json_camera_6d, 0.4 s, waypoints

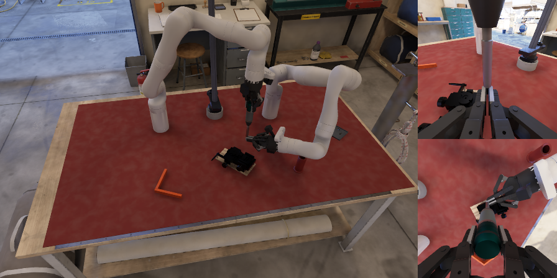R 183 -148 1200, 1 70 72, 50 62 -61, 34. L 206 0 1336, -84 -16 52, 50 -62 61, 3. Camera 1093, 0 -70 -71
{"right": {"position": [0.183, -0.148, 1.200], "rotation": [0.868, -0.363, 0.338, 0.496, 0.617, -0.611], "gripper": 0.034}, "left": {"position": [0.206, 0.000, 1.336], "rotation": [-0.226, -0.768, -0.599, 0.500, -0.619, 0.606], "gripper": 0.003}}

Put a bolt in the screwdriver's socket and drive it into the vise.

{"right": {"position": [0.183, -0.147, 1.200], "rotation": [0.868, -0.360, 0.341, 0.496, 0.620, -0.608], "gripper": 0.000}, "left": {"position": [0.206, 0.000, 1.335], "rotation": [-0.218, -0.770, -0.600, 0.500, -0.616, 0.609], "gripper": 0.018}}
